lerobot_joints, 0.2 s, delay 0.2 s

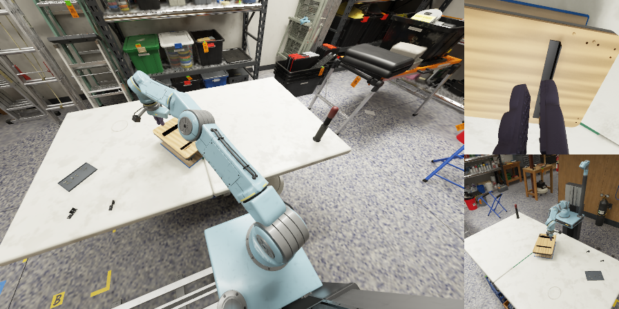R joints -17 67 34 28 -66 108 36, 705 293 198, 0 1 -100, 61 79 0, 10. Torso joints 483. Base. Camera 11 158 704, 59 -21 -78, -34 -94 0
{"j1.pos": -17.2, "j2.pos": 67.3, "j3.pos": 34.4, "j4.pos": 28.1, "j5.pos": -65.8, "j6.pos": 108.3, "j7.pos": 35.7, "grip.pos": 15, "t1.pos": 482.7, "forward.pos": 0.0, "left.pos": 0.0, "turn_left.pos": 0.0}

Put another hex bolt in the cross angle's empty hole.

{"j1.pos": -17.0, "j2.pos": 67.0, "j3.pos": 34.6, "j4.pos": 28.7, "j5.pos": -65.7, "j6.pos": 107.8, "j7.pos": 36.1, "grip.pos": 15, "t1.pos": 482.7, "forward.pos": 0.8, "left.pos": 114.2, "turn_left.pos": -0.1}
